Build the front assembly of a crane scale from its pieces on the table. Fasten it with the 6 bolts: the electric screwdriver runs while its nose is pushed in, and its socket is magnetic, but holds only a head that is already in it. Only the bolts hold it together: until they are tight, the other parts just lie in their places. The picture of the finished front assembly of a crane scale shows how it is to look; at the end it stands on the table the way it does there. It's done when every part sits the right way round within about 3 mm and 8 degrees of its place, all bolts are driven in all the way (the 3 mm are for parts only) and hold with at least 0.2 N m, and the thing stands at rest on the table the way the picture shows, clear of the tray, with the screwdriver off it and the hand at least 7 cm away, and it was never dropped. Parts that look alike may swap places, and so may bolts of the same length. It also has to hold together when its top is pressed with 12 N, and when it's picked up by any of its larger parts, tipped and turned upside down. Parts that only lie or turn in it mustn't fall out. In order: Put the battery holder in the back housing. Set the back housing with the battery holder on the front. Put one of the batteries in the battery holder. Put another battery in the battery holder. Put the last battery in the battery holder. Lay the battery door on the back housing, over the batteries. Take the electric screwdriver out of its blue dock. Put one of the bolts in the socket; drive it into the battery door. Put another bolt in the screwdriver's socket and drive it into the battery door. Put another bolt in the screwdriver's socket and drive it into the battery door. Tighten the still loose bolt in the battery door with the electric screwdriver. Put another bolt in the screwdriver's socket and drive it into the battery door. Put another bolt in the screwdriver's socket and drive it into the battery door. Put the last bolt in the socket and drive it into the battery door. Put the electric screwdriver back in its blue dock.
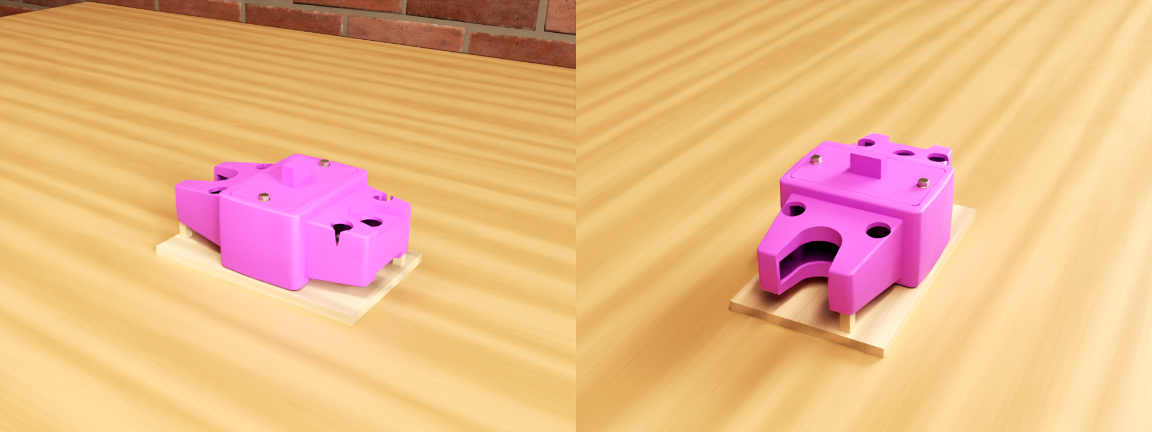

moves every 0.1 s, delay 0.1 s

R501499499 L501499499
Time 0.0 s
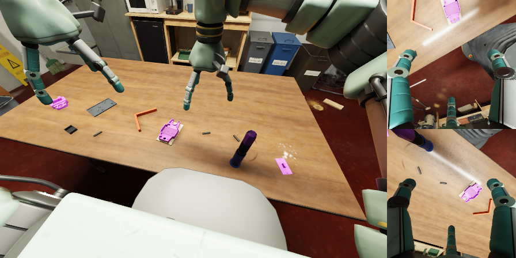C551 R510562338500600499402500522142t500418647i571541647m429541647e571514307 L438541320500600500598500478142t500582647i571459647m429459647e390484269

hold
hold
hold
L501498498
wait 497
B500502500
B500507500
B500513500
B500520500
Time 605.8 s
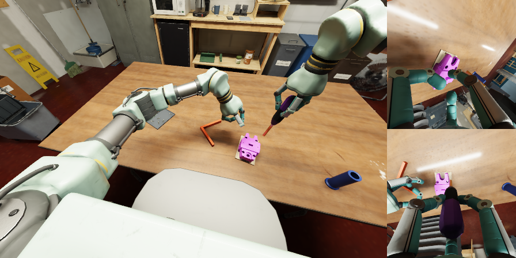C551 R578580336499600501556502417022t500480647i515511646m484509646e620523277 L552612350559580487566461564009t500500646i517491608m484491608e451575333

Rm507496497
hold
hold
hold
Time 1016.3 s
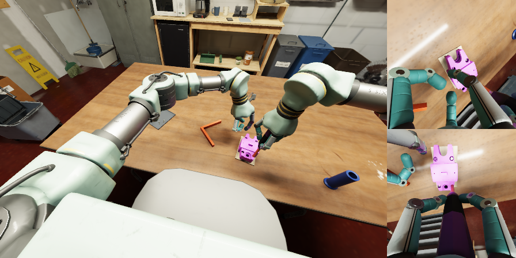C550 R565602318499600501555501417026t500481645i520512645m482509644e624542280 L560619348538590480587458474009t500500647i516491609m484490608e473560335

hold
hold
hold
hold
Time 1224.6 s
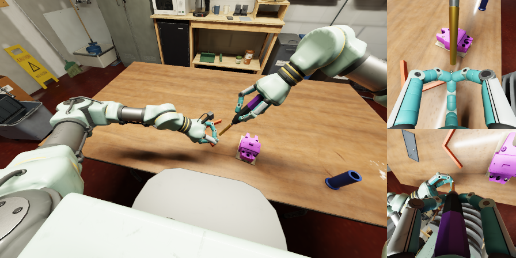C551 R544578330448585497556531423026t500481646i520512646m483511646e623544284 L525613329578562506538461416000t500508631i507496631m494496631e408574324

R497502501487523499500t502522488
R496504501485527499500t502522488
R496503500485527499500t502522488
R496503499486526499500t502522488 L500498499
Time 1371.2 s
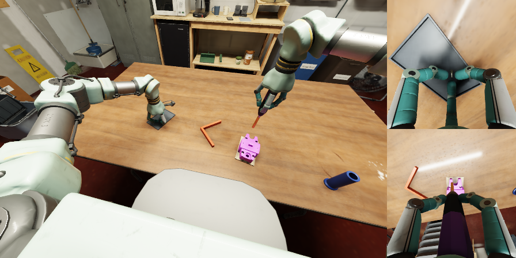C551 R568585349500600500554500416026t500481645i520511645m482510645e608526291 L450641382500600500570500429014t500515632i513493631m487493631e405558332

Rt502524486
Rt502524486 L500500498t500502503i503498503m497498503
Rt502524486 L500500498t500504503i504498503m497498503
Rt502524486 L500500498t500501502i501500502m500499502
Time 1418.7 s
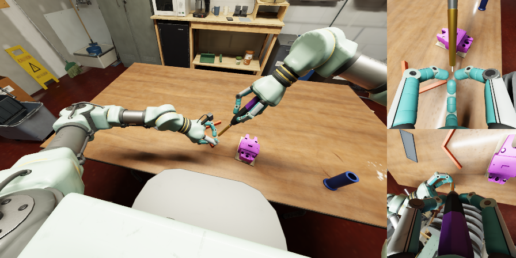C551 R540581333450587497556529422026t500481645i521512645m483510645e618543286 L521616332579562505536461415013t500515632i513492633m487493633e405579327

R503492500t502522488 L491501500497498501500
R506491499500500498500t502522488 L499499503491496502500
R511490497500501496500t502522488 L509496506484493503500
R517491495500502493500t502522488m529489481 L522492510477489505500
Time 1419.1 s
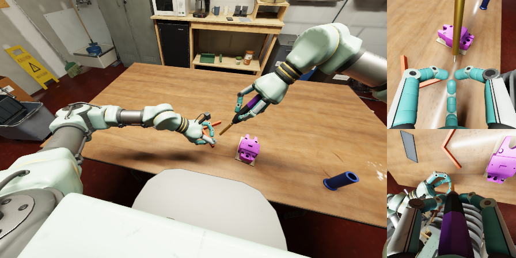C551 R541579333452587497556528422026t500481645i521512645m483510645e618542285 L520616333577563503539456419013t500515632i513492633m487493633e403578326

R524492493500502489500t502522488 L529491513473485506500
R531493492500503485500t502522488 L533490516471483508500
R536494491500504481500t502522488 L534492517470482509500
R538495492500505479500t502522488 L534494517470482510500
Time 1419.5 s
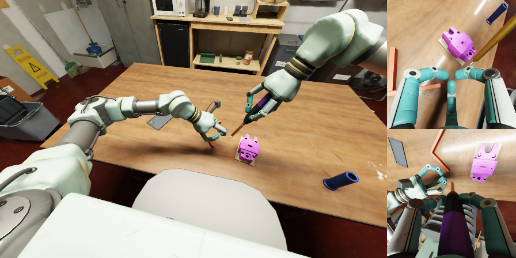C551 R551577331465594498557520420026t500481645i521512645m483510645e619536282 L530614338572569494557436448013t500515632i513492633m487493633e416577332

R538497493500504479500t502522488 L534496516471481511500
R534501494501504481500t502522488 L534499516472481512500
R529506495501504483500t502522488 L534501516472480513500
R520511495501503487500t502522488 L535504516473479514500
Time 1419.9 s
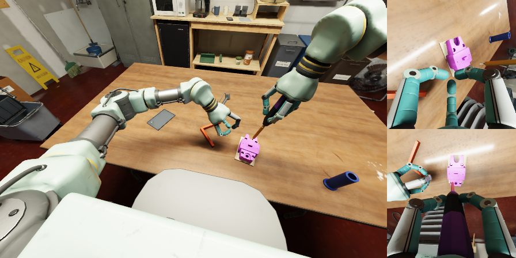C551 R565578329489599500555506417026t500481645i521512645m483510645e620527278 L543614344564575482575434489013t500515632i513492633m487493633e434574338

R513514496500502491500t502522488 L536507515474479515500
R506513497t502522488i467481475 L535509511478481513500
R502511498500500498500t502522488 L532510505484485510500
R499508498t502522488 L524508500491491506500
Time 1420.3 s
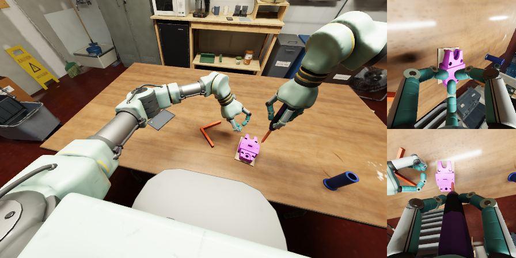C551 R573581327499600500555500417026t500481645i521512645m483510645e623524278 L558615348556579473582452530013t500515632i513492633m487493633e458569336

R498505498t502522488 L515505497
Rt502521488 L506502497
Rt502521488 L501501498500499500500
Rt502522488 L499499499
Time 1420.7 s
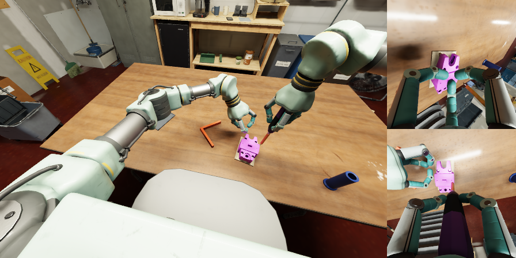C551 R572584327500600500556500417026t500481645i521512645m483510645e624526279 L563617348554579472582457537013t500515632i513492633m487493633e467569334

Rt502522488
Rt502522488
Rt502521488
Rt502521488
Rt502521488
Rt502522488 Lt500500501m500500499
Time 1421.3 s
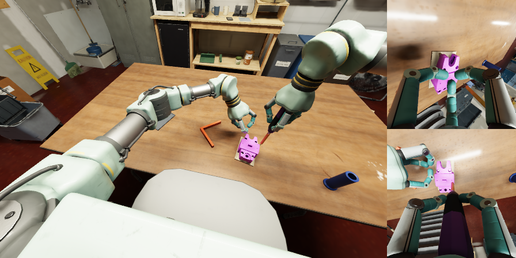C551 R573584327500600500556500417026t500481645i521512645m483510645e624526278 L563617348554579472582457538013t500515633i513492633m487493633e468569334

Rt502522488 Lt500496503i502499497m498499497
Rt502521488 Lt500492509i501500490m498499490
Rt502521488 Lt500491513i503499483m497498479
Rt502521488 Lt500489509i500500479m497498483
Rt502521488 Lt500492504i502499488m498499486
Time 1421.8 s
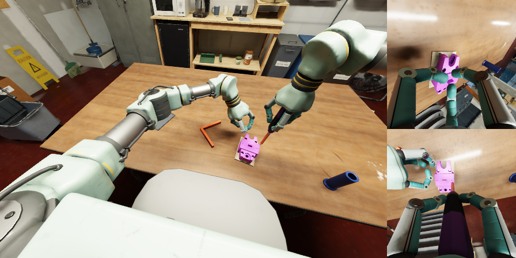C551 R573584327500600500556500417026t500481645i521512645m483510645e624526278 L563617348554579472582457538010t500507644i514492620m486492618e468569334

Rt502521488 Lt500494501i503498496m498499494
Rt502521488 Li503498497
Rt502521488
Rt502521488
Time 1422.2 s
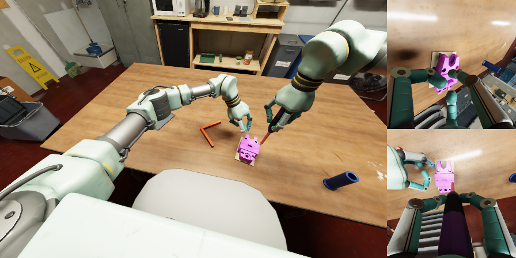C551 R573584327500600500556500417026t500481645i521512645m483510645e624526278 L563617348554579472582457538009t500500646i516490608m484491609e468569334

Rt502521488
Rt502521488
Rt502521488
Rt502521488
Rt502521488
Rt502521488
Rt502521488
Rt502521488
Rt502521488
Rt502521488
Rt502521488
Rt502521488
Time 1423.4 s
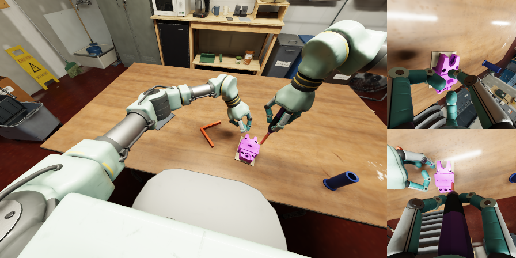C551 R573584327500600500556500417026t500481645i521512645m483510645e624526278 L563617348554579472582457538009t500500646i517490608m484491609e468569334

Rt502521488
Rt502521488
Rt502521488
Rt502521488
Rt502521488
Rt502521488
Rt502521488
Rt502521488
Rt502521488
Rt502521488
Rt502521488
Rt502521488
Rt502521488
Rt502521488
Rt502521488
Rt502521488
Rt502521488
Rt502521488
Rt502521488
Rt502521488
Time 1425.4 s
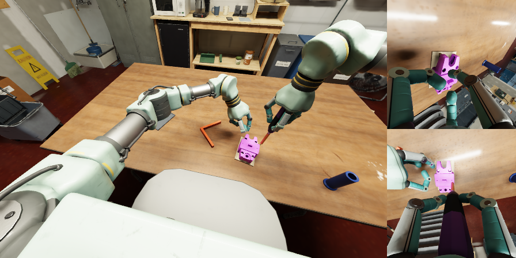C551 R573584327500600500556500417026t500481645i521512645m483510645e624526278 L563617348554579472582457538009t500500646i517490608m484491609e468569334

Rt502521488
Rt502521488
Rt502521488
Rt502521488
Rt502521488
Rt502521488
Rt502521488
Rt502521488
Rt502521488
Rt502521488
Rt502521488
Rt502521488
Rt502521488
Rt502521488
Rt502521488
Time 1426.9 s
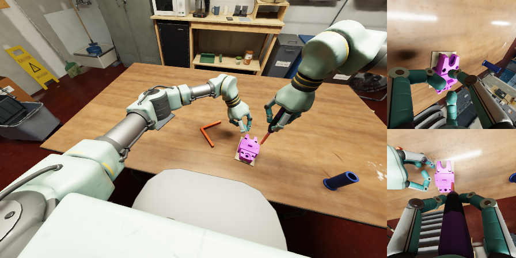C551 R573584327500600500556500417026t500481645i521512645m483510645e624526278 L563617348554579472582457538009t500500646i517490608m484491609e468569334

Rt502521488
Rt502521488
Rt502521488
Rt502521488
Rt502521488
Rt502521488
Rt502521488
Rt502521488
Rt502521488
Rt502521488i466481475
Rt502521489
Rt502521488
Rt502521488i467481475
Rt502521488
Rt502521489
Rt502521489
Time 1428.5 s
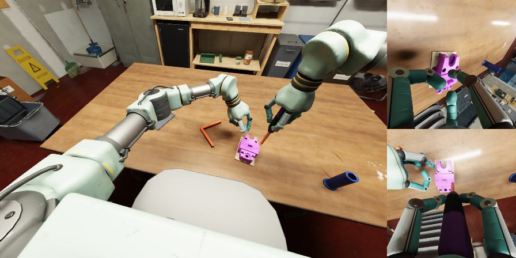C551 R573584327500600500556500417026t500481645i520512645m483510645e624526278 L563617348554579472582457538009t500500646i517490608m484491609e468569334

Rt502521489
Rt502521488
Rt502521488
Rt502521489
Rt502521489
Rt502521489
Rt502521488
Rt502521488
Rt502521489
Rt502521489
Rt502521489
Rt502521488
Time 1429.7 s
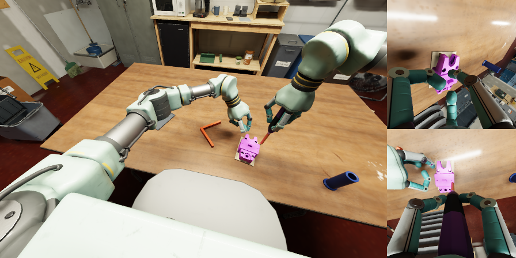C551 R573584327500600500556500417026t500481645i521512645m483510645e624526278 L563617348554579472582457538009t500500646i517490608m484491609e468569334

Rt502521488
Rt502521489
Rt502521489
Rt502521489
Rt502521489
Rt502521488
Rt502521488
Rt502521489
Rt502521489
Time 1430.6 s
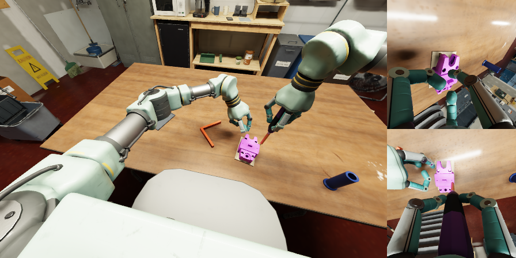C551 R573584327500600500556500417026t500481645i521512645m483510645e624526278 L563617348554579472582457538009t500500646i517490608m484491609e468569334

Rt502521489
Rt502521489
Rt502521488
Rt502521488
Rt502521489
Rt502521489i466480475
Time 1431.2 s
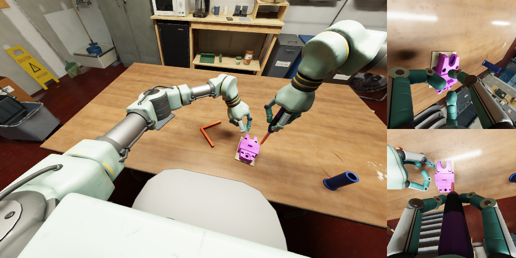C551 R573584327500600500556500417026t500481645i521512645m483510645e624526278 L563617348554579472582457538009t500500646i517490608m484491609e468569334

Rt502521489
Rt502521488
Rt502521488i467481475
Rt502521488
Rt502521488
Rt502521489
Rt502521489
Rt502521489
Rt502521489
Rt502521489
Rt502521488
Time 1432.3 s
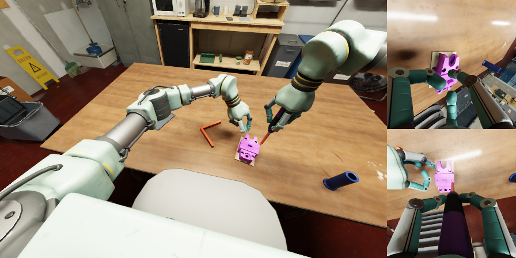C551 R573584327500600500556500417026t500481645i521512645m483510645e624526278 L563617348554579472582457538009t500500646i517490608m484491609e468569334

Rt502521488i466481474
Rt502521488
Rt502521489i466481475
Rt502521488i467481475
Rt502521488
Rt502521489
Rt502521489
Rt502521489
Rt502521489
Rt502521489
Rt502521489
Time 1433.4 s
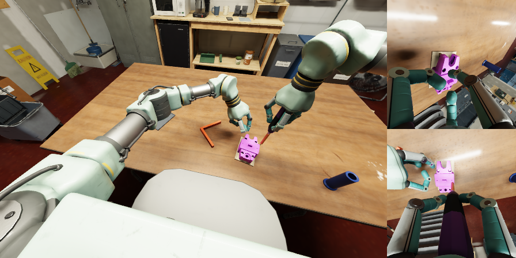C551 R573584327500600500556500417026t500481645i521512645m483510645e624526278 L563617348554579472582457538009t500500646i517490608m484491609e468569334

Rt502521489
Rt502521488
Rt502521488
Rt502521488
Rt502521489
Rt502521489
Rt502521489
Rt502521489
Rt502521489
Rt502521489
Rt502521489
Rt502521488
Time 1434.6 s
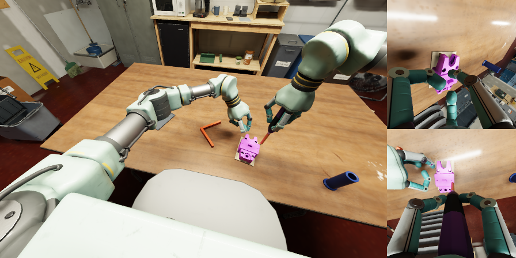C551 R573584327500600500556500417026t500481645i521512645m483510645e624526278 L563617348554579472582457538009t500500646i517490608m484491609e468569334

Rt502521488
Rt502521489
Rt502521489
Rt502521489
Rt502521489
Rt502521489
Rt502521489
Rt502521488
Rt502521488i466480474
Rt502521489
Rt502521489i467481475
Rt502521488
R498498499t502521488
R498499499t502521489
R498501499t502521489
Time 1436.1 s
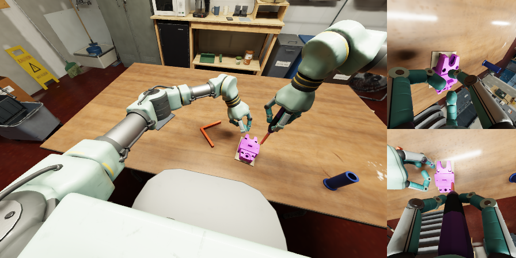C551 R573584327500600500556500417026t500481645i521512645m483510645e624526278 L563617348554579472582457538009t500500646i517490608m484491609e468569334

R499503499t502521489
R499504499t502521489
R498504500t502521489
R498504500t502521489
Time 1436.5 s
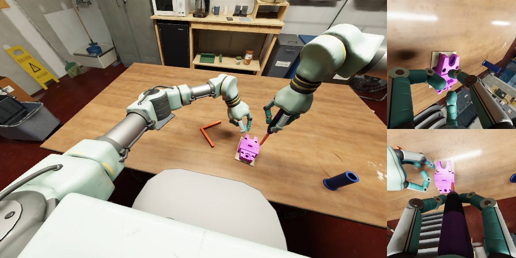C551 R573586327500600500556500417026t500481645i521512645m483510645e624528279 L563617348554579472582457538009t500500646i517490608m484491609e468569334

R498504500t502521489
R499504499t502521488
R499503499t502521488
R498503498t502521489
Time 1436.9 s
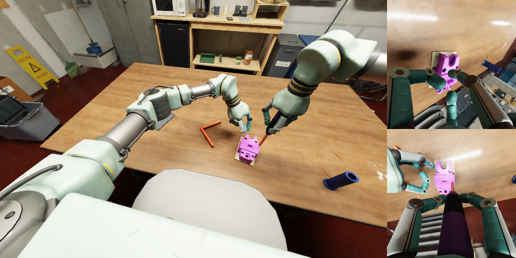C551 R572588328500600500556500417026t500481645i521512645m483510645e624529279 L563617348554579472582457538009t500500646i517490608m484491609e468569334

R498495499t502521489
Rt502521489
Rt502521489
Rt502521489
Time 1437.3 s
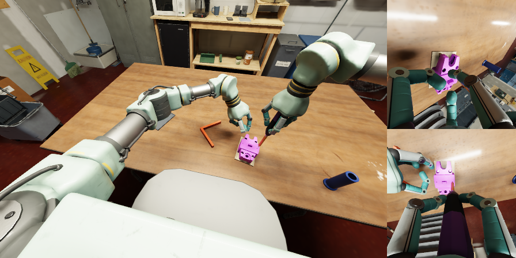C551 R572588328500600500556500417026t500481645i521512645m483510645e624529279 L563617348554579472582457538009t500500646i517490608m484491609e467569334

R499498499t502521489
Rt502521489
Rt502521489
Rt502521489
Rt502521489
R498498498t502521489
R498500498t502521489
